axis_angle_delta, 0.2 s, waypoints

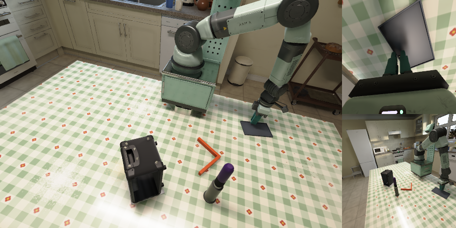R 21 383 25, 0 0 -100, 100 -6 0, 12. Camera 764 76 651, -70 -14 -70, -28 95 9

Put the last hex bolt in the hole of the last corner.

position: 0.2 0.1 -0.6; gripper: 1.1
